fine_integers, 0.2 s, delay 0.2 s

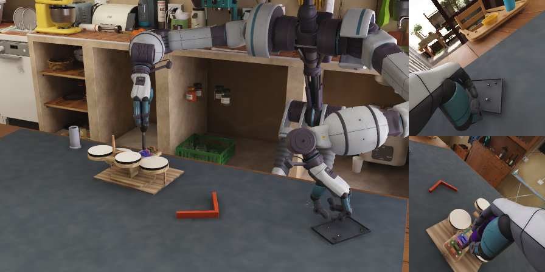R 624 -453 955, 0 -1 -100, 94 34 -1, 25, tips 22 36 153, 34 81 154, 10 82 154. L 725 268 787, 4 2 -100, -6 -100 -2, 0, tips 24 -45 133, 27 -72 136, 8 -54 93. Base. Camera 2017 472 1547, -84 -41 -37, -44 90 0
62410,-45292,95531,18025,25725,-143,2496,2188,3596,15268,3369,8058,15447,965,8205,15383,72540,26763,78724,-31164,1018,-535,0,2380,-4472,13338,2708,-7183,13565,810,-5407,9283,0,0,0

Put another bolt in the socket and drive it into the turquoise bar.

62458,-45380,95597,18041,25743,-177,1013,2374,6199,14370,3149,6991,15125,870,6726,14798,72516,26776,78741,-31165,1018,-539,0,2383,-4475,13338,2682,-7219,13577,803,-5407,9292,20,-1,0
